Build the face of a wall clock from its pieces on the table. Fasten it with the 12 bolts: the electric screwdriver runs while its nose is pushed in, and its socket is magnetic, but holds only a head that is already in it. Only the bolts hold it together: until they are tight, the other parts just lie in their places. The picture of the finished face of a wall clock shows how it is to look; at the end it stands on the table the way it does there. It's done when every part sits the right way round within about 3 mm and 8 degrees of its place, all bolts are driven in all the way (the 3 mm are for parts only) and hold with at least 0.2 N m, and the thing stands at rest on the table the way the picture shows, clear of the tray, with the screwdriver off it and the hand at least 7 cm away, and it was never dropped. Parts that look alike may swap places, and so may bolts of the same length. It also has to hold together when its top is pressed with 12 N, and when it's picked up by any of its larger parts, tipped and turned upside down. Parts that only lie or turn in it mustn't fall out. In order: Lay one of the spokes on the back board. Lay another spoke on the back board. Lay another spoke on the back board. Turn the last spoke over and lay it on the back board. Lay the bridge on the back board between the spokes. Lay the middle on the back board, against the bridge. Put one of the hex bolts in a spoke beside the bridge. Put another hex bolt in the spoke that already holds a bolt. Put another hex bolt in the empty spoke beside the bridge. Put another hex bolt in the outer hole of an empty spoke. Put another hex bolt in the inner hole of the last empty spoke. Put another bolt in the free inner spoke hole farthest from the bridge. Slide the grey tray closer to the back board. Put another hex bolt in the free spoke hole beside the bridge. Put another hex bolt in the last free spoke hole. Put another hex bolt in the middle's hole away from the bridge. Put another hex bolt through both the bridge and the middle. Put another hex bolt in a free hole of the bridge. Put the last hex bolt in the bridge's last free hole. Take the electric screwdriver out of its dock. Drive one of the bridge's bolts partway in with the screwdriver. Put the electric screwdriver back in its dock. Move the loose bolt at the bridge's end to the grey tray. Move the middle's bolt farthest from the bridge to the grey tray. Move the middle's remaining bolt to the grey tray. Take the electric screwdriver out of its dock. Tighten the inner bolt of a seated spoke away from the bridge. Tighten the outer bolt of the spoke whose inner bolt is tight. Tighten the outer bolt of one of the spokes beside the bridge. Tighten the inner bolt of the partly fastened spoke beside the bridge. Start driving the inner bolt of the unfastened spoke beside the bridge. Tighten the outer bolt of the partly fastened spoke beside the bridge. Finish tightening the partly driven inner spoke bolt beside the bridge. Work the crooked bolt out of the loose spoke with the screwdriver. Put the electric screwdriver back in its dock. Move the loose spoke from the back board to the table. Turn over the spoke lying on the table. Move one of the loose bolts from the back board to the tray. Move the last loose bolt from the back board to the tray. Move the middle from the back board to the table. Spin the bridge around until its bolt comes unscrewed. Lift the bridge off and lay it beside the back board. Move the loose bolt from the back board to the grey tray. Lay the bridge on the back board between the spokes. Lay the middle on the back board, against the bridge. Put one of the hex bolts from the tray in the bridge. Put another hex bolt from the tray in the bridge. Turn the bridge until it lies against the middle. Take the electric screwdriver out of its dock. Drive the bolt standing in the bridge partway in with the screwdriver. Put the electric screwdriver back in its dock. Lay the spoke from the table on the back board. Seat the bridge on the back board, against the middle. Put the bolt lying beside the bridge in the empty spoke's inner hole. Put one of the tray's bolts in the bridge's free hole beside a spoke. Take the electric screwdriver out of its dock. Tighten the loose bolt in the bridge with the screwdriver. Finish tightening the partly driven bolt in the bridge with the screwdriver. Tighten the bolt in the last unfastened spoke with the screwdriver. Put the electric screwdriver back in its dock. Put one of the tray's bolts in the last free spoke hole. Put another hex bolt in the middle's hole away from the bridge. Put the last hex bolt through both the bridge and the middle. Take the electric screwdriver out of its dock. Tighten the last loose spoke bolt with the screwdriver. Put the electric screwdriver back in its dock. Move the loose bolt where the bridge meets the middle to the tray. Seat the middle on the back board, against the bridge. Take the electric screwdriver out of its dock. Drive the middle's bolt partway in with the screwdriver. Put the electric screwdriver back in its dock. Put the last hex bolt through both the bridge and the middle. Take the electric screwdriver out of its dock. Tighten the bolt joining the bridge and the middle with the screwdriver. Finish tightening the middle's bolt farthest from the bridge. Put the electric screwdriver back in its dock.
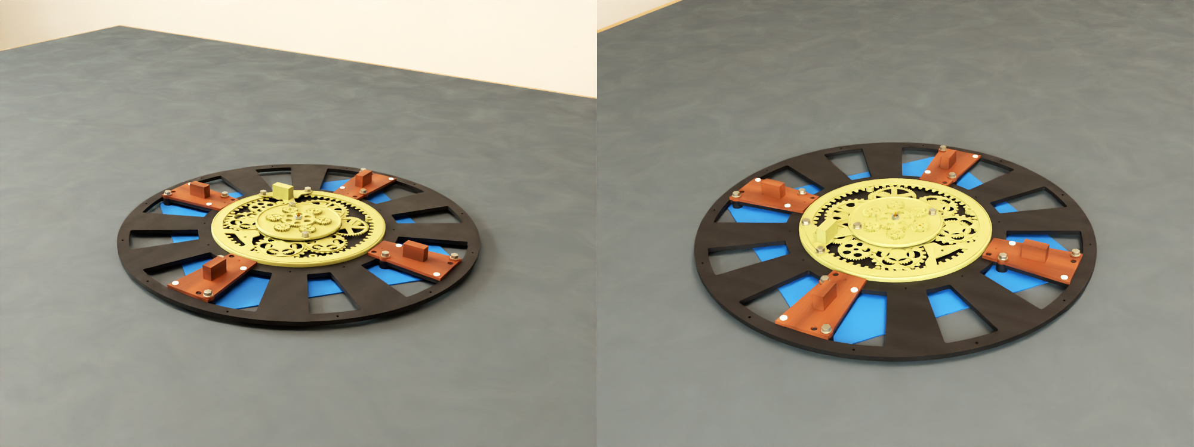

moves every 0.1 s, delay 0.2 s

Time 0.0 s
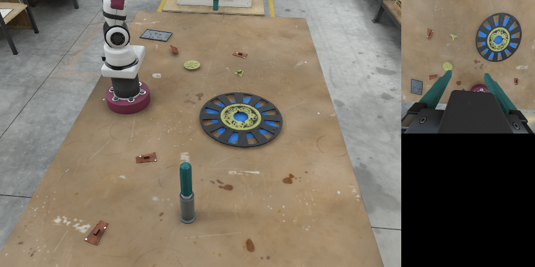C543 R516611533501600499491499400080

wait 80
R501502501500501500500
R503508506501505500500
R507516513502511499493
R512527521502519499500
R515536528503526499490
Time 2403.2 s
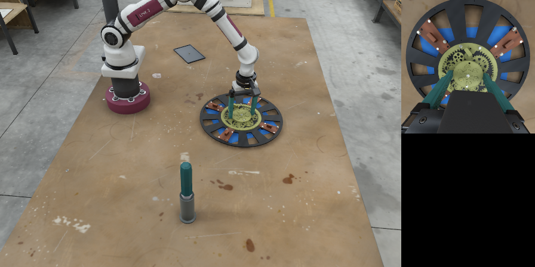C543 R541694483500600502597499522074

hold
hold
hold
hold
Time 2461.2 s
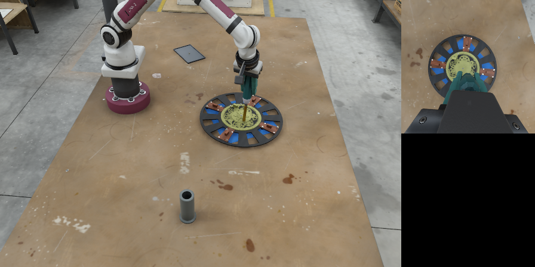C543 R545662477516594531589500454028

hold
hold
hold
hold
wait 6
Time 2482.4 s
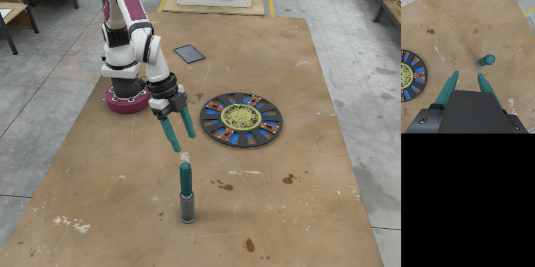C543 R494642396529594483438505422047

R512509557508505501496
R511509557508506502500
R509509556508506502500
R507509556508506502500
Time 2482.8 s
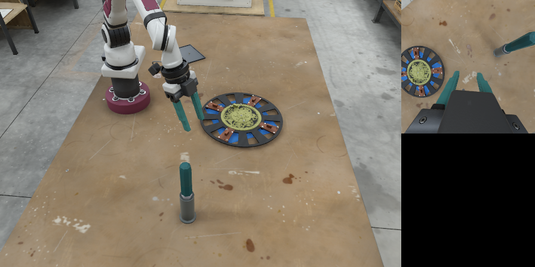C543 R498646416527596489432511427043

R506510556507506503496
R504510557507506503500
R503510556507506503500
R500511555506507504500
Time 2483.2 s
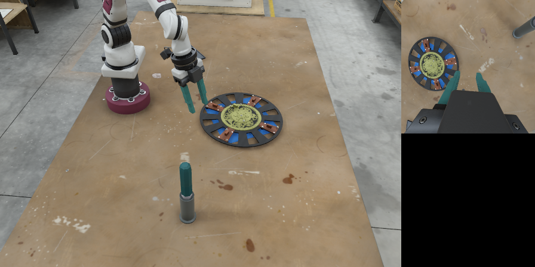C543 R501650439523597495426515435039

R498512556506507504495
R497512555505507504500
R497512555505507505500
R495512554505507505500
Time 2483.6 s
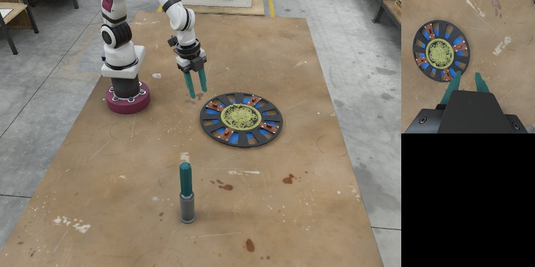C543 R501655465517599501418514445034

R494512554504508505496
R493512552503508505500
R494512551503508505500
R496511549502507505500
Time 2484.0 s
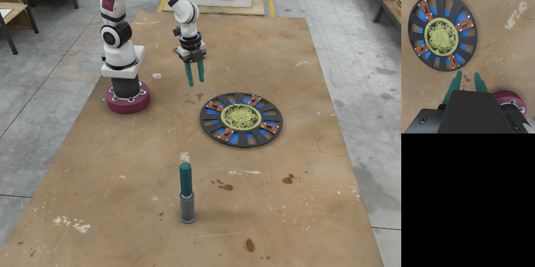C543 R498660487510599502411510455030

R497511548501507505496
R498511547501508504500
R499511545501508504500
R499512546500507504500
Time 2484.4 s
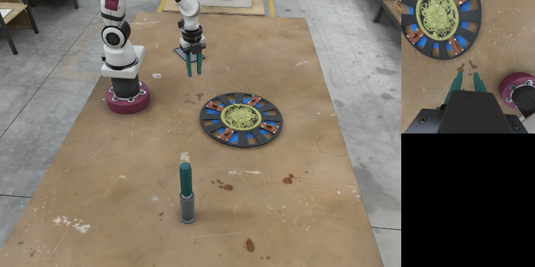C543 R496664504504600501407504463026

R499512547500507504496
R499512548499508503500
R499512548499508502500
R498513549498508502500
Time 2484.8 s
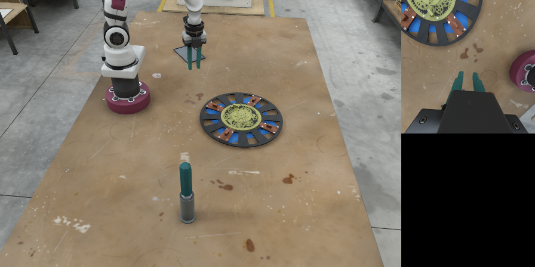C543 R495669526497600498403497475022

R498514550498508502496
R497514553498508501500
R498513554497507501500
R497513553497507500500
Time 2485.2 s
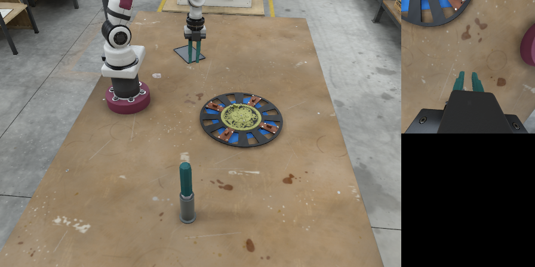C543 R495674543495600493401494485018

R497513553497507499492
R495512553497507499500
R493512554497507499500
R491511555498507498500
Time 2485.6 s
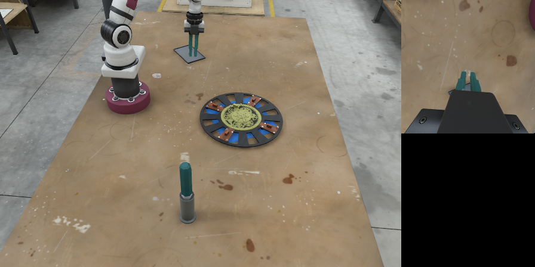C543 R493680568494599486400494497010

R491511554498507497500
R492513546498506497500
R493516536499504498500
R495516522500502499500
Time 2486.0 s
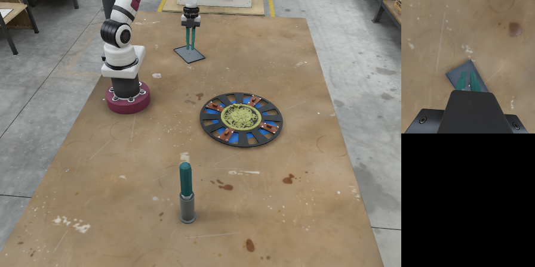C543 R489684590496598481400497507010

R498514510501501499500
R499509503
hold
R500500501
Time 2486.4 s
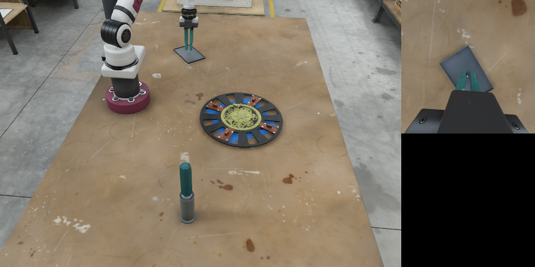C543 R487691597497598480401499510010

hold
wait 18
R501502502
R502505507500501500500
R502508509
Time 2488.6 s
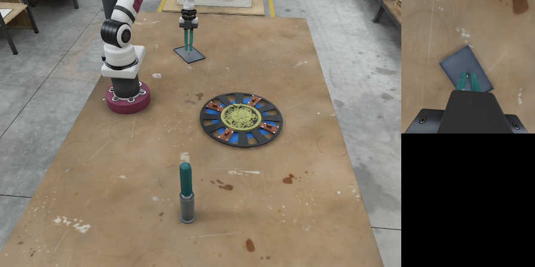C543 R487691598497598480401499510010

R502509508
R501508505
R500506503
R500504501
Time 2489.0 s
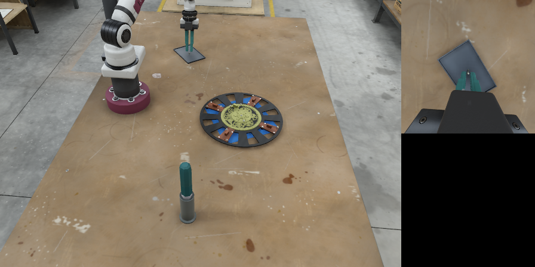C543 R488693600497598480401499511010

hold
R500501500
hold
hold
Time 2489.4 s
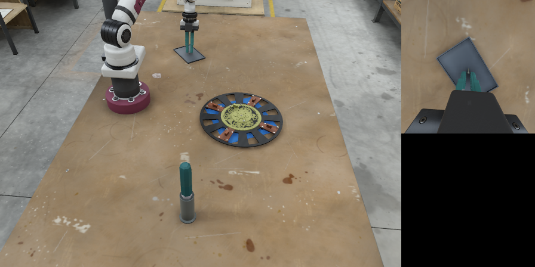C543 R488696601497598480401499511010

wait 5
R500502500
R500503500
hold
R500500500499500500490
hold
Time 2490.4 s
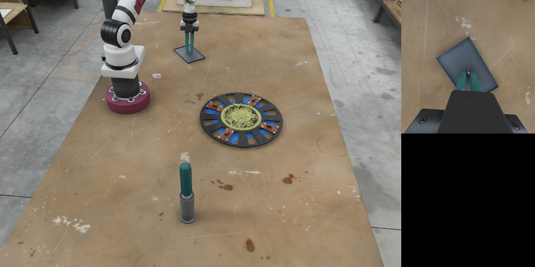C543 R488696601497598480401499511010

hold
hold
hold
hold
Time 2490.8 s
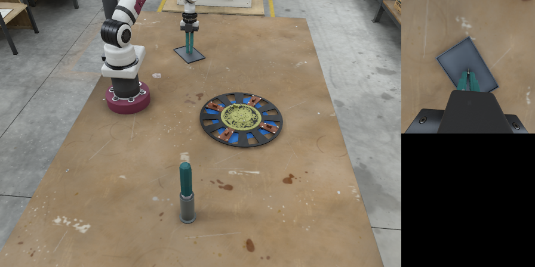C543 R488696601497598480401499511006

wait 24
R500497500
R500491499
R503486494500500501500
R507483487500501504500
R513485476500502508500
R519492464500502513500
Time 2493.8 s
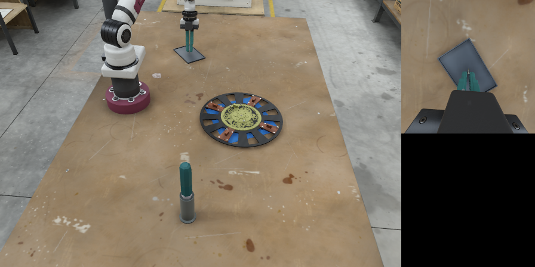C543 R488693601496598480401499511006

R522497456502501515500
R522498454504501516500
R522498454506502516500
R521499454509502515500
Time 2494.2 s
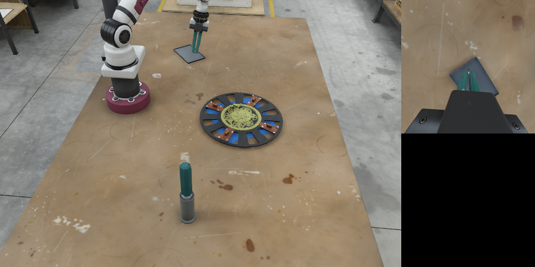C543 R496689587480596482402482513006

R521500455511502513500
R520500456513503512500
R520499457515503510500
R519497458517503508500
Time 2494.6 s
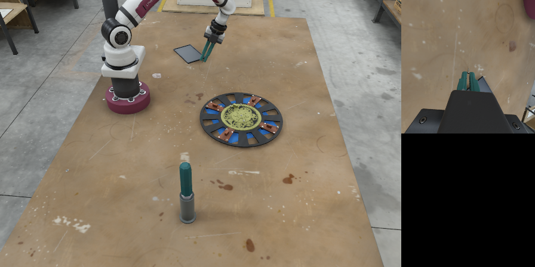C543 R505688568459591496409460512006

R519497458519504506500
R519497458520504504500
R519497458521505501500
R520497458521506498500
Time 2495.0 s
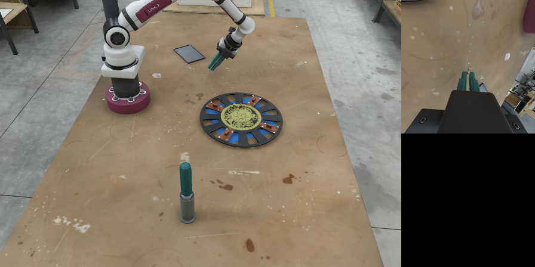C543 R513687552449584516415447506006

R520498456522506495500
R519499455523507493500
R519499454523508490500
R519498452521509487500
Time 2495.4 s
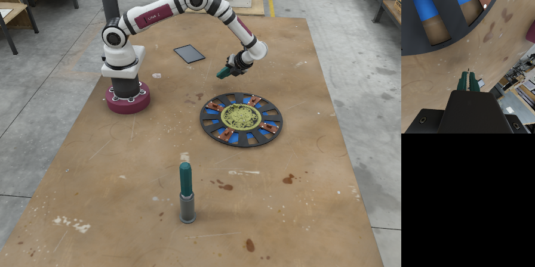C543 R523686532452572549415447494006

R519497452520510484500
R519496451519512481500
R518496451517512480500
R515497452514512480500
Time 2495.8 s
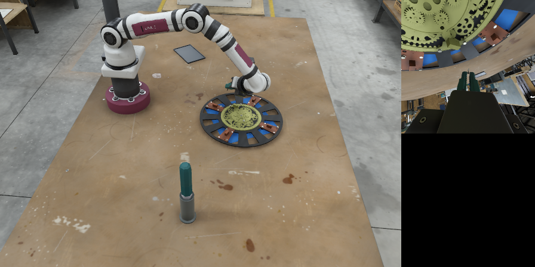C543 R531685512471558576407465491006

R511502461511510483500
R507510475507507489500
R505513488503504495500
R503512496500502498500
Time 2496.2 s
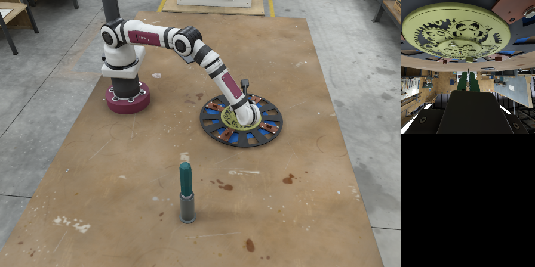C543 R537684493499543590400493502006

R501508499
hold
hold
hold
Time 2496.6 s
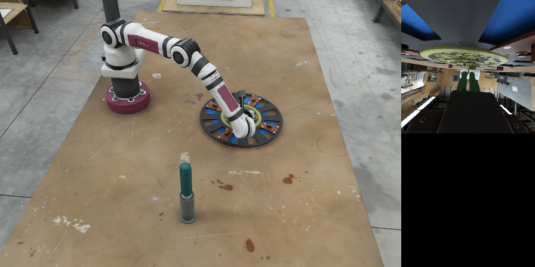C543 R538689490505541591400498506006

hold
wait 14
R500502500500499500500
R500504500
R500505500500498500500
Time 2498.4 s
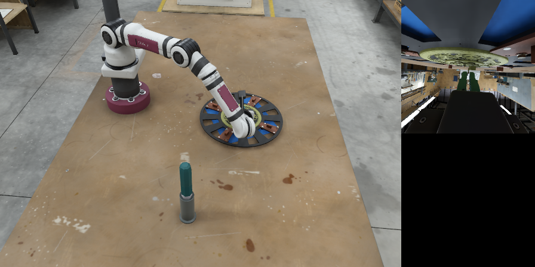C543 R538689490504541591400498506006

R500503500500499500500
hold
R500500500
hold
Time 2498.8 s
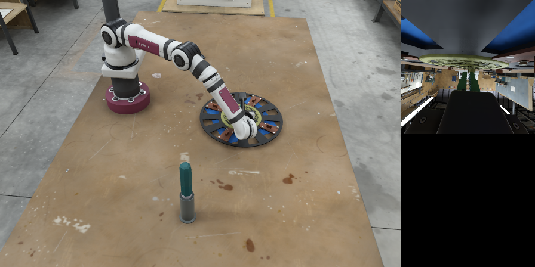C543 R538691490502541591400497504006

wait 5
R500499500499501499500
R500499500498501499500
hold
hold
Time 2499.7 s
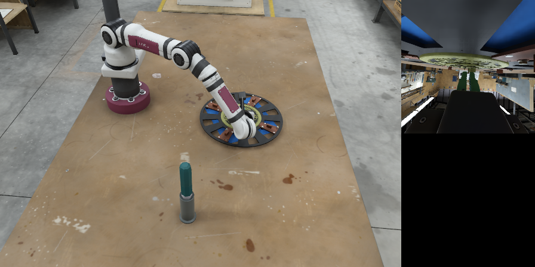C543 R538690490504542591400499505006

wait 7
R500501500
R500503500
R500504500
R500503500
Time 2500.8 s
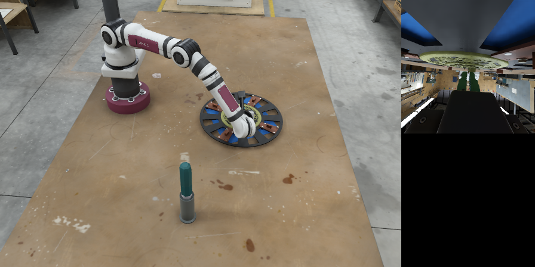C543 R538691490504543590400499505006

R500503500
R500503500
hold
R500501500
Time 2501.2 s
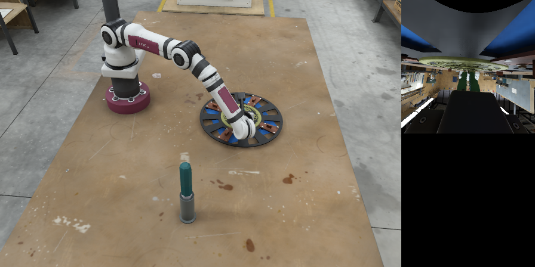C543 R538692490504542590400499505006

R500501500
hold
hold
hold
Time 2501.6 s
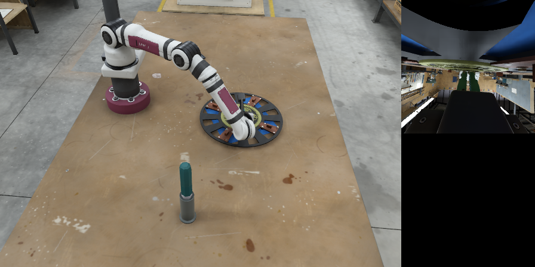C543 R538692490504542591400498505006

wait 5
R500501500500500500509
hold
R500500500
hold
R500500500499500500514
R500500500500500500504
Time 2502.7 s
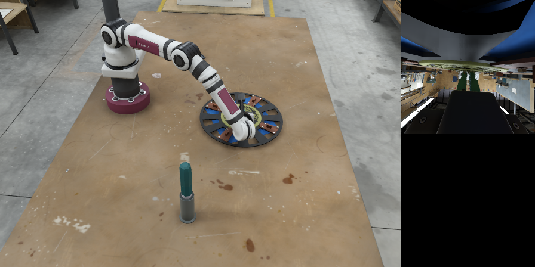C543 R538692490504542591400498505007

R500500500500500500497
R500500500
hold
R500500500500500500497
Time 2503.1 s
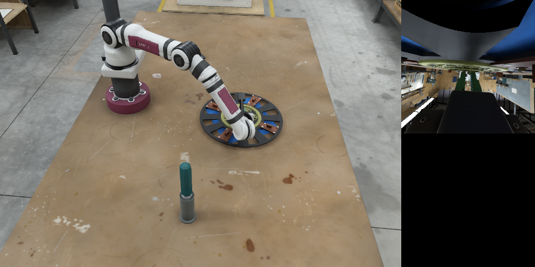C543 R538692490504542590400498505011

R500500500500500500497
R500500500500500500497
hold
R500498500
